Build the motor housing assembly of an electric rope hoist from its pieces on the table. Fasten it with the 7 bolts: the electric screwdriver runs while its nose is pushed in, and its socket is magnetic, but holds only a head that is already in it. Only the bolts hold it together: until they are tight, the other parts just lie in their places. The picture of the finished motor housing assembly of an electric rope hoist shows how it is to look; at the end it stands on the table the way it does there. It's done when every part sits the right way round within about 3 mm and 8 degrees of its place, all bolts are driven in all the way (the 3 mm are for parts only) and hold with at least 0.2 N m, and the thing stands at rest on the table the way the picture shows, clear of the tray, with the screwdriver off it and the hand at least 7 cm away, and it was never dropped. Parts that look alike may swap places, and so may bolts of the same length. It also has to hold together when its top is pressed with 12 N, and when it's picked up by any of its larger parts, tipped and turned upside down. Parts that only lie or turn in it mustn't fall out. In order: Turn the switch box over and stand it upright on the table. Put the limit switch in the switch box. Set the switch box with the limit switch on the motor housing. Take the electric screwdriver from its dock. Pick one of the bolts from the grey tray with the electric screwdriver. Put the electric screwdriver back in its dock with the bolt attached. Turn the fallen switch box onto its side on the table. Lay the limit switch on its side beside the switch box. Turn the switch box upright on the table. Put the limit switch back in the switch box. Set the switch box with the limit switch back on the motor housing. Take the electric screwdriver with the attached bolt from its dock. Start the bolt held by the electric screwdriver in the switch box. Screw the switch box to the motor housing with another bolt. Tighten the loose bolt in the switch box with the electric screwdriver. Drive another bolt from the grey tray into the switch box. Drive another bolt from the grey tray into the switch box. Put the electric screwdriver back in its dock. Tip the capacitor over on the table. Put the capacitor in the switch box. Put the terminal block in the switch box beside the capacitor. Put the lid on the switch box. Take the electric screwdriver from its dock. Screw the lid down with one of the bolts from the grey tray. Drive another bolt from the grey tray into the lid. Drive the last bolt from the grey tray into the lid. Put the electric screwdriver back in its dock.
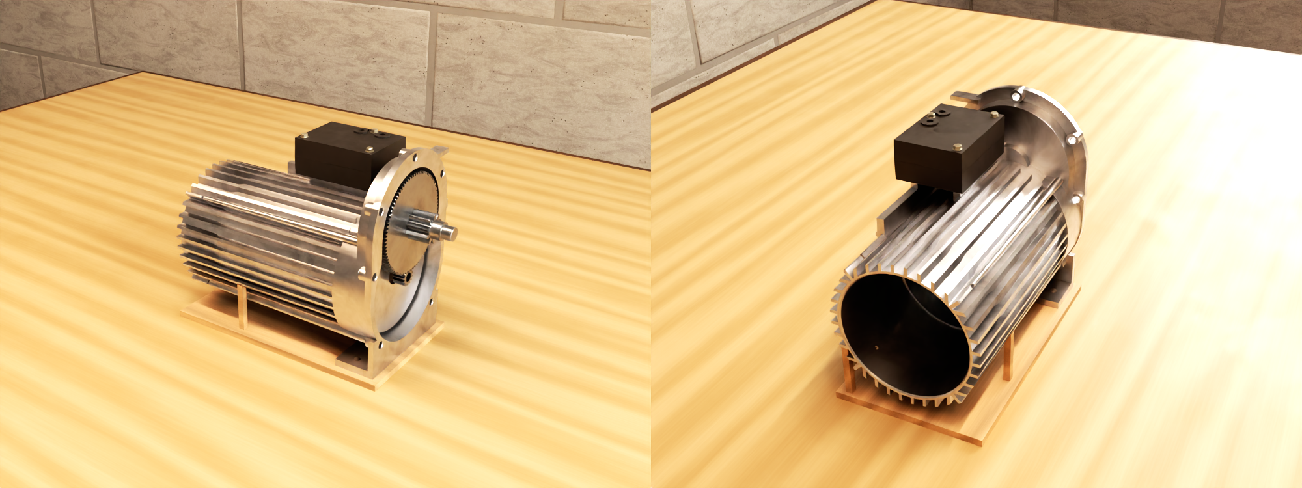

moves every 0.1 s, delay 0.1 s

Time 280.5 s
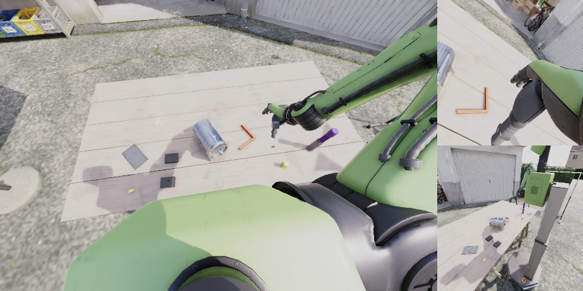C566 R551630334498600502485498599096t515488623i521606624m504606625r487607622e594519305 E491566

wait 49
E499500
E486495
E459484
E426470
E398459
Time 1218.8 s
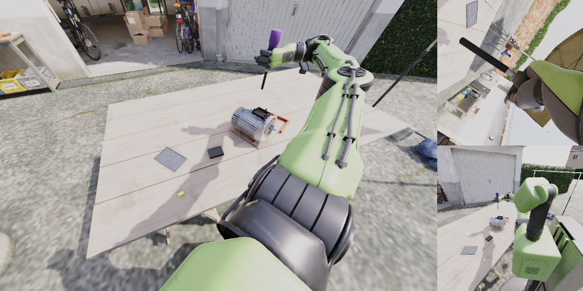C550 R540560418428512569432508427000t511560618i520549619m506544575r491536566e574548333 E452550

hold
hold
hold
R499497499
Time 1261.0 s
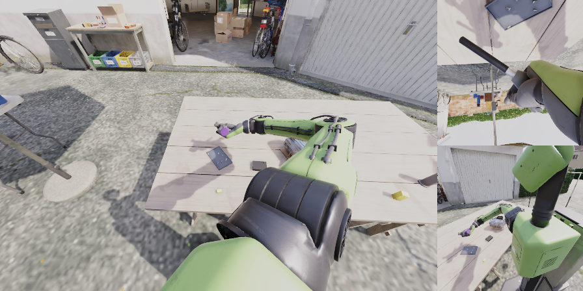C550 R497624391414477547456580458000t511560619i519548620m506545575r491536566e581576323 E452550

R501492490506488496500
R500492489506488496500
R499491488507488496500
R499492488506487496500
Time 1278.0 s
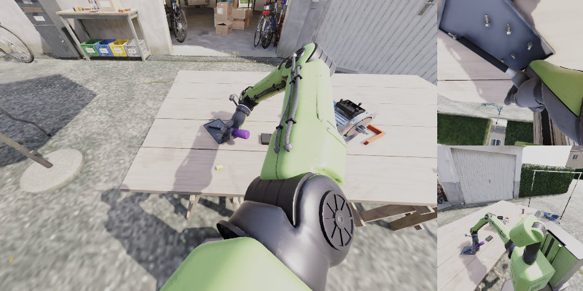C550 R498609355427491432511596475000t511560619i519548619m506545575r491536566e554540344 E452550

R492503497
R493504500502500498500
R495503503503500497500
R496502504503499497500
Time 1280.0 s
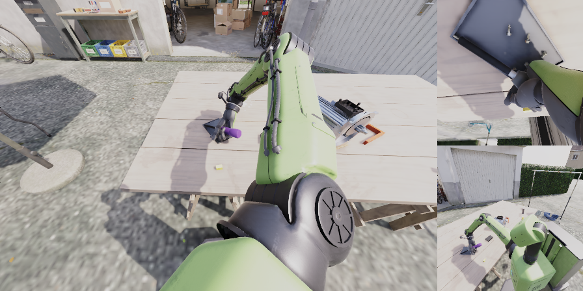C550 R491614359432510427528595487000t511559619i519547619m506545575r491537567e540535348 E452550

R498501500499497498500
R498501500
R498500500
R499500500
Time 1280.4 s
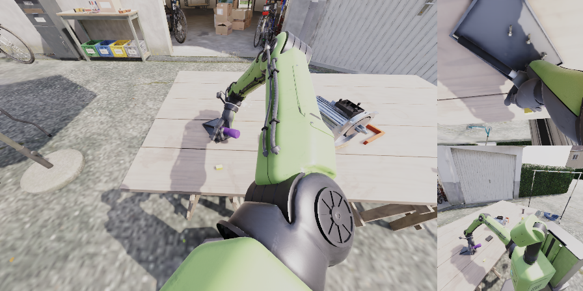C550 R490615359433512427529595489000t510559619i519547619m506545575r490537567e538535348 E452550

hold
hold
R501499499
R504497497496498501500
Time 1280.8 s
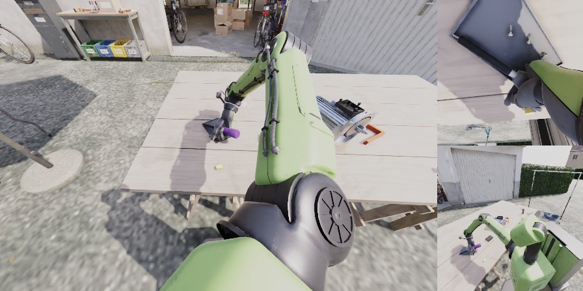C550 R490615359433513427530595489000t510559619i519547619m506545575r490537567e538535348 E452550

R506496497495499502500
hold
R502498498
hold
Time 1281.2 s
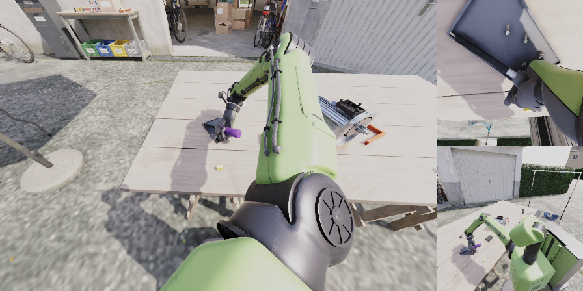C550 R492613358432509427527595487000t510559619i519547619m506545575r490537567e541535347 E452550

hold
hold
R501500499
hold
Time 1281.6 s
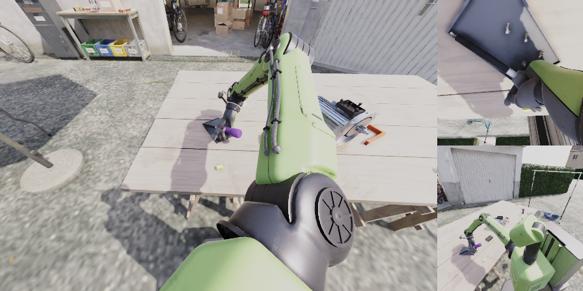C550 R492613358433508426527595486000t510559619i519547619m506545575r490537567e541535347 E452550

R503497499499503503500
R506495498498506508500
R507495497498505507500
R504495498497503504500
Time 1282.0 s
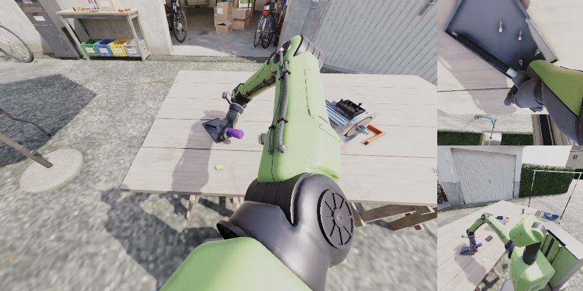C550 R494612357429502430519597484000t510559619i519547619m506545575r491537567e546536346 E452550

R502493497496502502500
R502492497496501502500
R505493497497501503500
R507495497497502503500
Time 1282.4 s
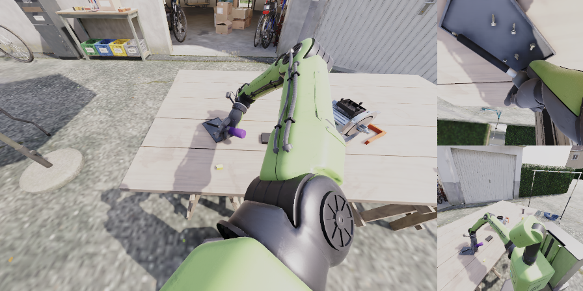C550 R495608356427494432514597478000t510559619i519547619m506545575r491537567e551538344 E452550

R505497498
hold
hold
hold
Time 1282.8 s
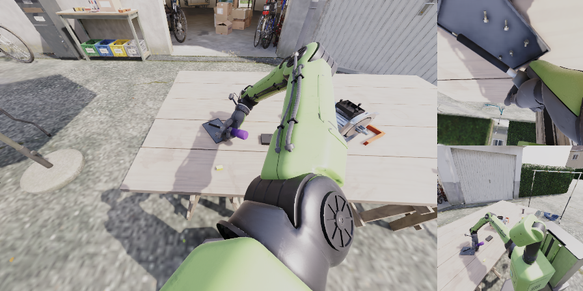C550 R497608356426491433511596475000t510559619i519547619m506545575r491537567e554539343 E452550

hold
R500499499
R500499499
hold
hold
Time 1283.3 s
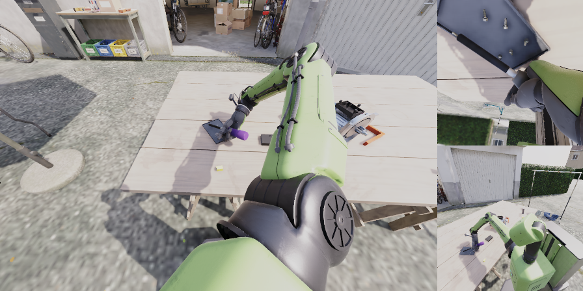C550 R497609355426491433511596475000t510559619i519547619m506545575r491537567e554540344 E452550

hold
hold
hold
hold
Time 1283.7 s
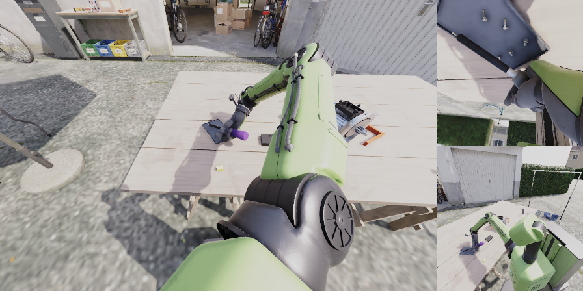C550 R497609355426491433511596475000t510559619i519547619m506545575r491537567e554540343 E452550

hold
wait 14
R499495501499500500500
R499485502497501502500
R499483502497501503500
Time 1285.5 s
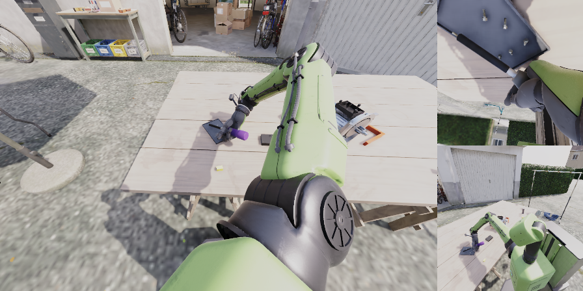C550 R497608355426490433510596474000t510559619i519547619m506545575r491537567e555540343 E452550

R499490500
R499497500499500500500
hold
hold
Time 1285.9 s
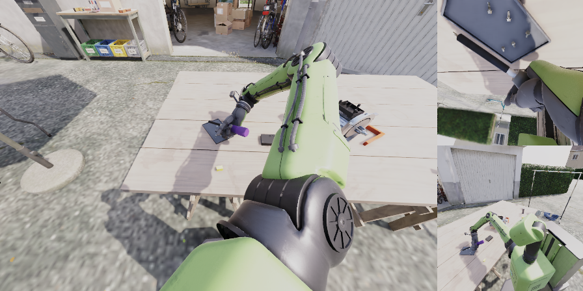C550 R497603356426486434507596471000t510559619i519547619m506545575r491537567e557539342 E452550

hold
hold
hold
hold
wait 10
